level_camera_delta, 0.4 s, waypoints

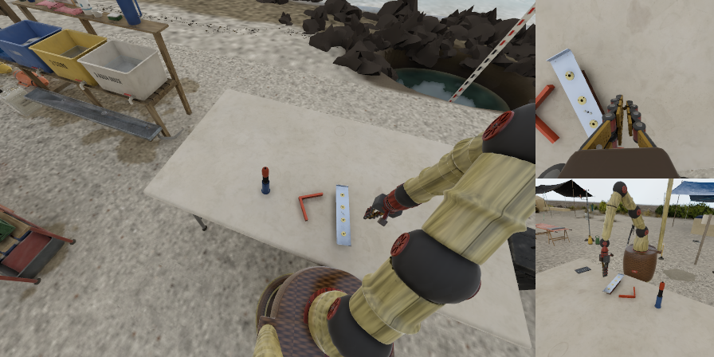R 463 874 347, -2 99 14, 85 9 -52, 6. Base. Camera 970, 0 85 53, 100 0 0

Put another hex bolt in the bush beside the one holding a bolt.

R441499551491515501495
